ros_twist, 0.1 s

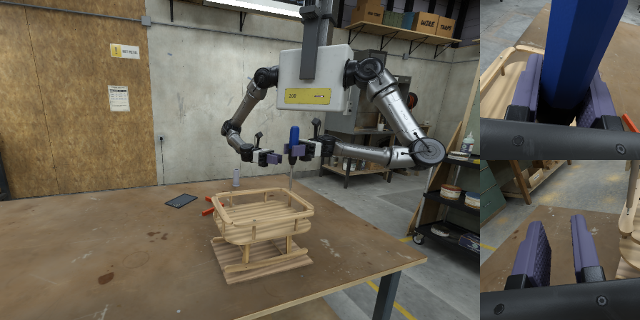R 251 -53 275, 18 98 -1, 98 -18 0, 22. L 386 52 355, 88 -47 -1, -47 -88 0, 32. Base. Camera 1154 319 519, -82 -51 -25, -54 84 3

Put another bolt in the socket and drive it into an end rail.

right_twist: {linear: {x: 0.000, y: 0.000, z: 0.000}, angular: {x: 0.00, y: 0.00, z: 0.00}}
right_gripper: {position: 0.022}
left_twist: {linear: {x: 0.008, y: -0.002, z: -0.017}, angular: {x: 0.00, y: 0.00, z: 0.00}}
left_gripper: {position: 0.020}
cmd_vel: {linear: {x: 0.000, y: 0.000}, angular: {z: 0.00}}
